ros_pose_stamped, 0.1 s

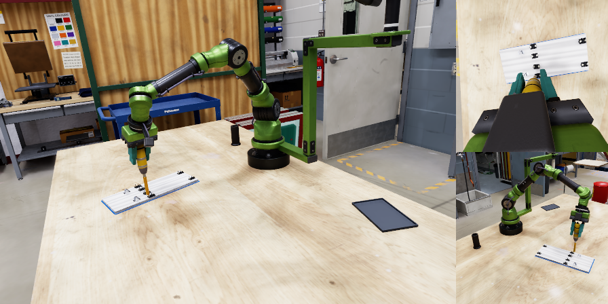R 502 38 148, 10 -42 -90, -97 -25 1, 34. Camera 621 1013 473, -38 -86 -33, -90 43 -8
pose: {position: {x: 0.5024, y: 0.0379, z: 0.1481}, orientation: {x: 0.770, y: -0.598, z: 0.171, w: 0.141}}
gripper: {position: 0.0337}

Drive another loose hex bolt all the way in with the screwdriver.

pose: {position: {x: 0.5006, y: 0.0369, z: 0.1481}, orientation: {x: 0.770, y: -0.598, z: 0.171, w: 0.141}}
gripper: {position: 0.0000}
